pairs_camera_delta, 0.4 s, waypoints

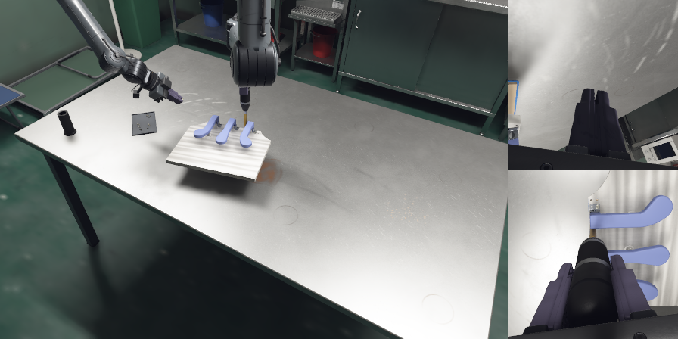R -32 -275 1244, -2 73 68, -14 68 -72, 36. L -294 -271 1434, 58 33 75, -1 -91 41, 2. Base. Camera 900, 1 -74 -68

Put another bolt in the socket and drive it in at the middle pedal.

R: position x=+2 y=-2 z=+1 rotation rx=-0.4 ry=-0.2 rz=+0.2 grip=-36 | L: position x=+85 y=-10 z=-35 rotation rx=-7.2 ry=+8.1 rz=-27.8 grip=-1 | base forward=+0 left=+0 turn_left=+0.0
